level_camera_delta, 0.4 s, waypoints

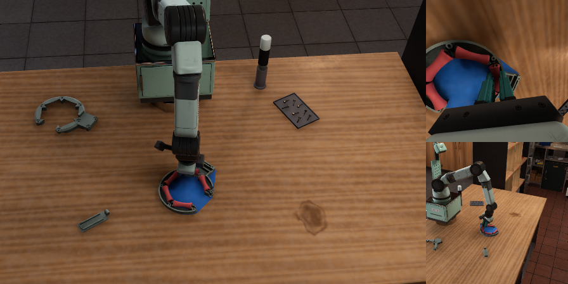R -18 1393 1108, 5 95 32, 14 -32 94, 15. Camera 1429, 3 75 66, 100 -4 0

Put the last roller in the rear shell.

R499503499501500508485
